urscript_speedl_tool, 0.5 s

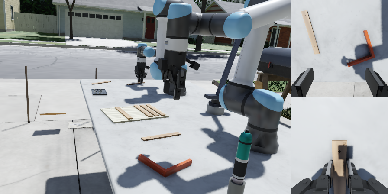R -13 415 2032, 1 100 0, 72 -1 -69, 22. L 108 213 859, 0 100 1, 31 1 -95, 85. Camera 443, 2 26 96, 100 -7 0

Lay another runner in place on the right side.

speedl(in_tool([-0.033, 0.028, -0.110, -0.19, -0.09, 0.01]), a=5) # right
rq_move(254) # right
speedl(in_tool([0.011, -0.064, -0.079, -0.02, -0.12, 0.18]), a=5) # left
rq_move(0) # left
